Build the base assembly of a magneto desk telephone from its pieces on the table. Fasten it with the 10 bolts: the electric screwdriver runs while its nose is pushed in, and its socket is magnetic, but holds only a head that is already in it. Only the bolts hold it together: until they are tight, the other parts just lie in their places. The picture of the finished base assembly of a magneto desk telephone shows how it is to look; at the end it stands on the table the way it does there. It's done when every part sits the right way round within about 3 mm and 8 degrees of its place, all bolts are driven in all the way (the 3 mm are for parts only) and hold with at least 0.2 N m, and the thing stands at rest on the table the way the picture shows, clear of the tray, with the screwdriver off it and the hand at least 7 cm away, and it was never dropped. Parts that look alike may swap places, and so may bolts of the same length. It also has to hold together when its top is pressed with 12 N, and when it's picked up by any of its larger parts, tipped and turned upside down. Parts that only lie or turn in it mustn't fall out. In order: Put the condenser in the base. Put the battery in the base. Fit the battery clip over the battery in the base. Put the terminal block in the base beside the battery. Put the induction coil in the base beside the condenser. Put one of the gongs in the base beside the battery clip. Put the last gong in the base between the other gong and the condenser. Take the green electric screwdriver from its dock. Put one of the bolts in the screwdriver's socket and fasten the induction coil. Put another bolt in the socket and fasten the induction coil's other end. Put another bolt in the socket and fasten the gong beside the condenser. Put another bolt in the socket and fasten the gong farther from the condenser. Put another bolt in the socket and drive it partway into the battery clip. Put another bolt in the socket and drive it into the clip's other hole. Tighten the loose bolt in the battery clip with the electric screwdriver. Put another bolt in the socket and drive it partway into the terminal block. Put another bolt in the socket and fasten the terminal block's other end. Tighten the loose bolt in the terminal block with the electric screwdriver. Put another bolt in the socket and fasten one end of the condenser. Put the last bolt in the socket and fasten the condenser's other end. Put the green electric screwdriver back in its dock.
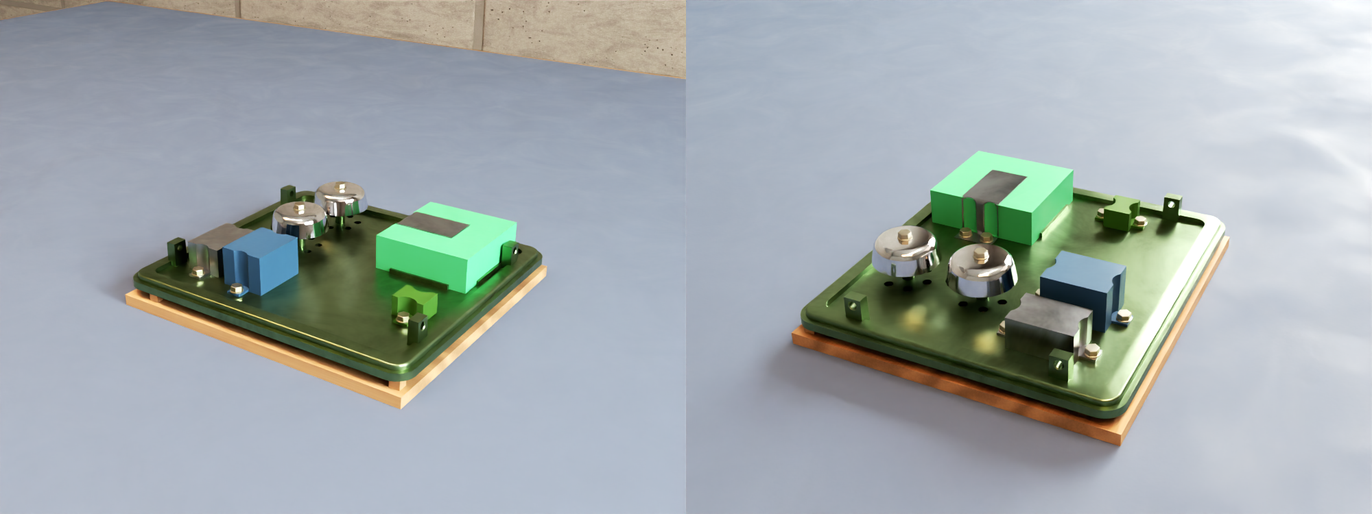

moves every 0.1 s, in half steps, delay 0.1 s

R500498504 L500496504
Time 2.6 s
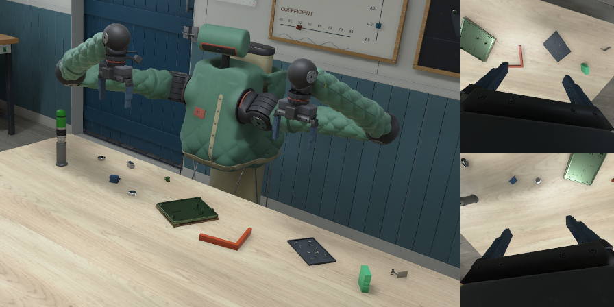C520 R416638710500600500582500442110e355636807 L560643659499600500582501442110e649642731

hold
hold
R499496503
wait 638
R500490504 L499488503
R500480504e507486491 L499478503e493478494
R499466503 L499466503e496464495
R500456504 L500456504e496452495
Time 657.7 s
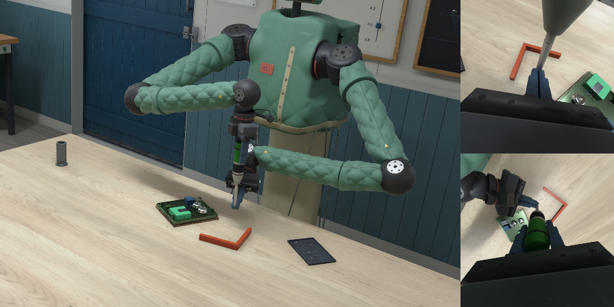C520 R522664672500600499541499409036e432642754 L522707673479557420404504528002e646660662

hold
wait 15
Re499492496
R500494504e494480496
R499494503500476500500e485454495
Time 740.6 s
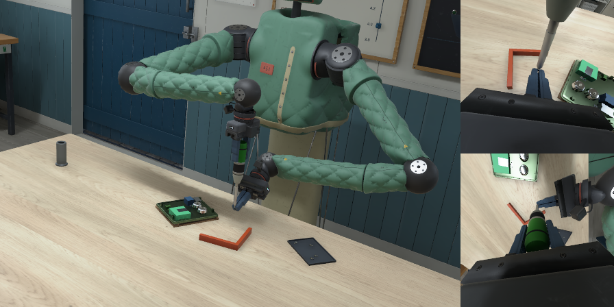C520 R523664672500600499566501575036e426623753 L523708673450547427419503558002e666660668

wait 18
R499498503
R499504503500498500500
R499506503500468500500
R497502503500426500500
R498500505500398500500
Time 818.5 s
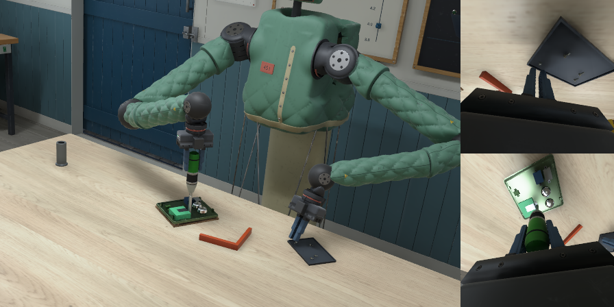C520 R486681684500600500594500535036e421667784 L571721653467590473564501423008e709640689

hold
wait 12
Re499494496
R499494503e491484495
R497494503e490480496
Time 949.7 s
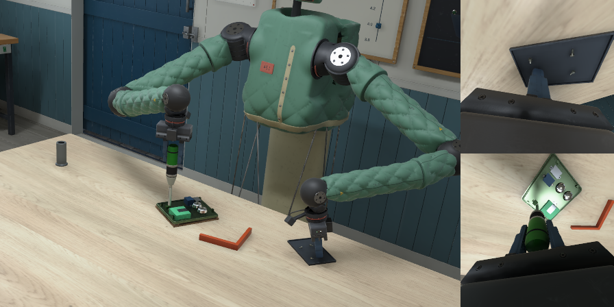C520 R468678690500600499599500487036e409659796 L590725637521598499503500600000e695647680

L499474513498500501514
L497474540498498501509
L493482568500496500500
L494490576500496500500
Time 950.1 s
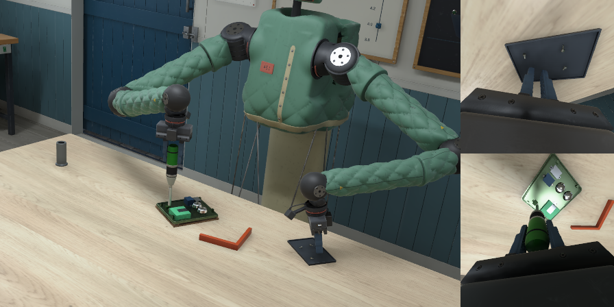C520 R468678690500600499599500487036e409659796 L590721642521598499502501600014e697645680

L496494564500496500500
L497500542
L498508522
hold
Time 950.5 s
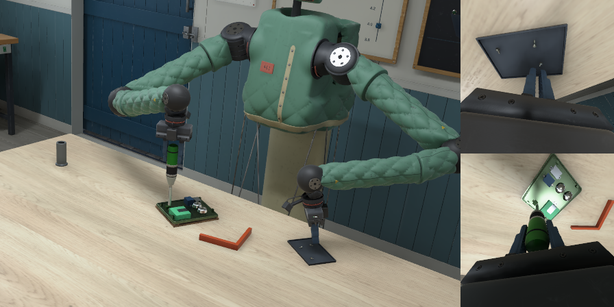C520 R468678690500600499599500487036e409659796 L589721652521598499500501600008e699645682

hold
hold
hold
hold
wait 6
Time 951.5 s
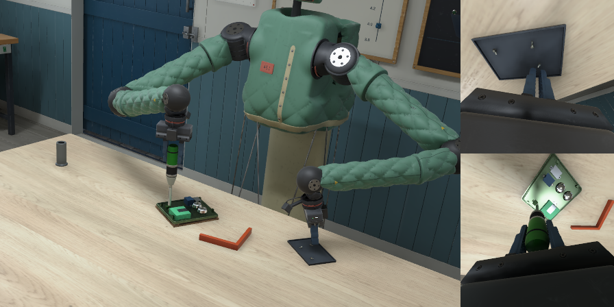C520 R468678690500600499599500487036e409659796 L589722653521598500500500600008e698646682

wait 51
L501498502
L500504500500502500500
L500508500500504500500
L498510501
L499508503
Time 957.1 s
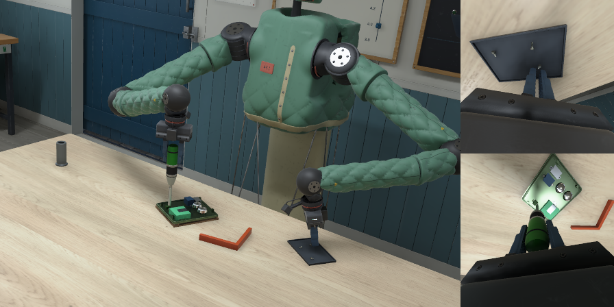C520 R468678690500600499599500487036e409659796 L589723653521598499502500600008e698646682

L499508503
L501508502
L499496503
L501496502
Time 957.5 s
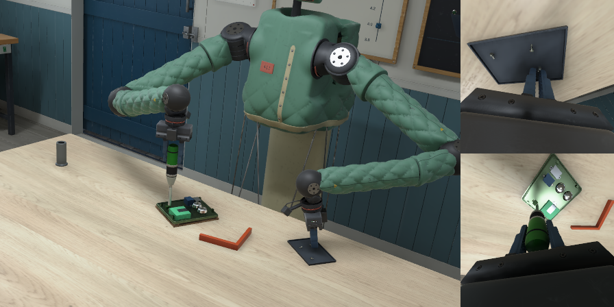C520 R468678690500600499599500487036e409659796 L589725653521598499502500600008e698647682

hold
hold
hold
hold
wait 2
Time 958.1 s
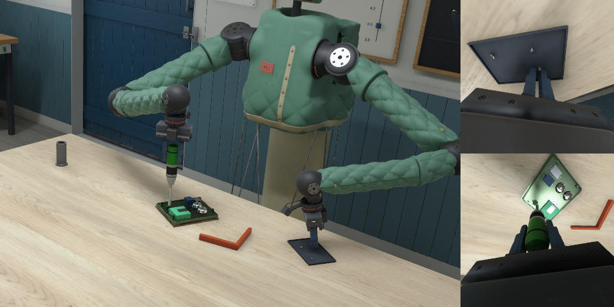C520 R468678690500600499599500487036e409659796 L589725653521598499502500600008e698647682

L501496502500500500503
L501496504500500500503
L501496504500500500503
L501496504500500500496
hold
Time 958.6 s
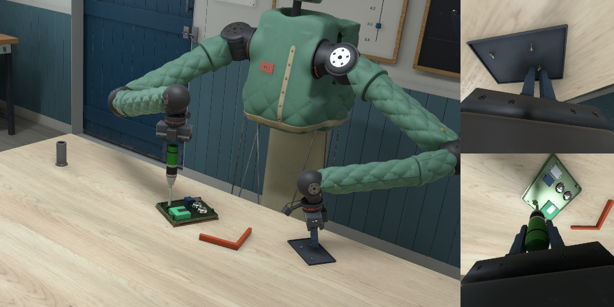C520 R468678690500600499599500487036e409659796 L589725653521598500502500600011e698647682

hold
L499498503
hold
L499496503500500500495
hold
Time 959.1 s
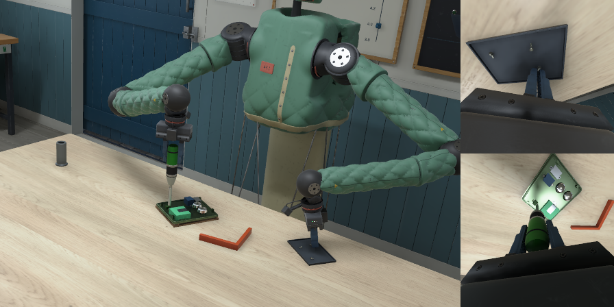C520 R468678690500600499599500487036e409659796 L589725653521598500502500600004e698647682

hold
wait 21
R501486502e496484491 L501488502
R501470502500498500500e484460487 L501474502
R517458500500482500500e475424476 L485464506508508503500
